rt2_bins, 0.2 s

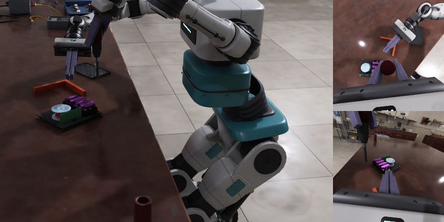R 529 -68 86, 14 92 -37, 99 -15 2, 2. L 452 -19 220, 32 -28 -90, -65 -76 0, 37. Base. Camera 589 1675 758, -20 -88 -42, -98 21 4

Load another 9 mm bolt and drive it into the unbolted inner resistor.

0 98 133 121 146 126 116 255 128 128 128 128 128 128 204 128 128 128
